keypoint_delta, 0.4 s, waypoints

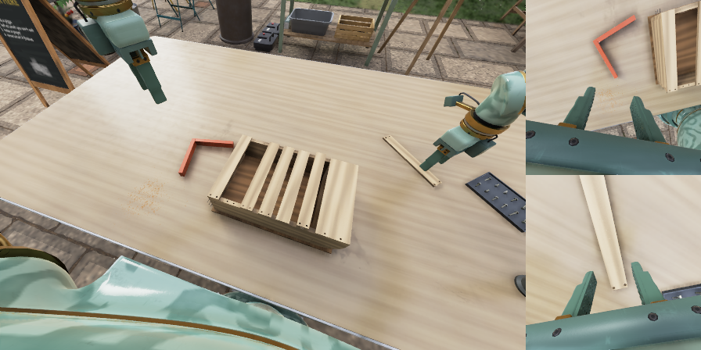R 464 414 311, 0 100 0, 92 0 39, 50. L -213 216 338, 0 100 0, 67 0 -74, 50. Base. Head 18 57. Camera 462, 0 84 55, 100 0 0

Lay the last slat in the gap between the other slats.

R501533502499500499499500499 L500500500 B500500500
